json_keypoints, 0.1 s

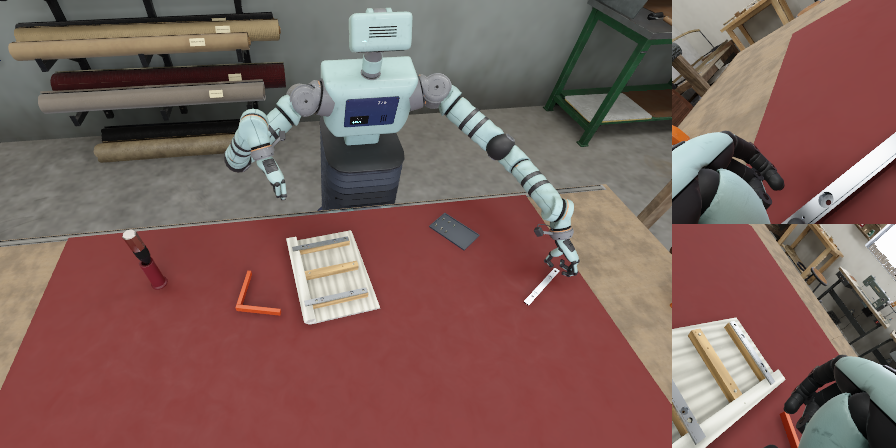R 472 -341 241, 0 0 -100, 94 34 0, 18, tips 13 18 91, 14 61 92, 5 37 62. L 703 506 21, 14 -15 -98, -84 -54 -3, 16, tips 14 -19 90, 14 -59 91, 5 -37 62. Base. Camera 1256 -292 981, -66 10 -75, 14 99 1
{"right": {"points": [471.4, -341.7, 361.2, 453.7, -347.8, 241.1, 489.7, -334.8, 241.2], "thumb": [13.4, 17.9, 90.8], "index": [13.9, 60.7, 91.8], "middle": [5.1, 36.7, 62.2]}, "left": {"points": [686.2, 524.5, 138.7, 687.7, 496.0, 20.7, 718.1, 515.8, 21.9], "thumb": [14.1, -19.2, 90.2], "index": [14.2, -59.5, 91.1], "middle": [5.0, -36.7, 62.2]}, "base": [0.0, 0.0, 0.000]}

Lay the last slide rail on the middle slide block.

{"right": {"points": [471.3, -341.7, 361.2, 453.8, -347.7, 241.2, 489.4, -334.8, 241.3], "thumb": [13.0, 17.8, 91.1], "index": [13.8, 60.7, 91.8], "middle": [5.1, 36.7, 62.3]}, "left": {"points": [684.9, 524.6, 125.5, 686.6, 496.3, 7.5, 717.0, 516.1, 8.8], "thumb": [14.1, -19.1, 90.2], "index": [14.1, -59.6, 91.1], "middle": [5.0, -36.7, 62.3]}, "base": [-0.1, 0.1, 0.000]}
